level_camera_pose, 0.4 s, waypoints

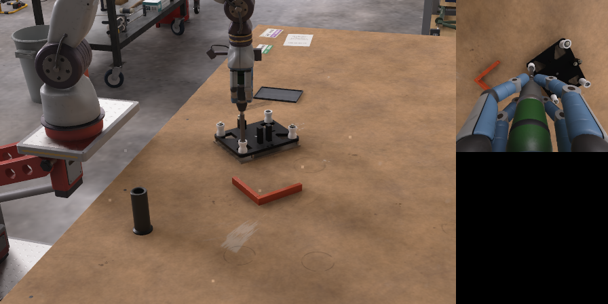R 11 735 1716, 0 100 0, 8 0 100, 6, tips 20 -12 145, 18 11 146, -18 4 145, -18 -7 145. Base. Camera 928, -2 46 89, 100 4 0
R503684679500600500508500600006t500500500i500500500m500500500r500500500 B500500500

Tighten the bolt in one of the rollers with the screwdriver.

R503685679500600500508500600000t498522487i500467478m500468477r500533478
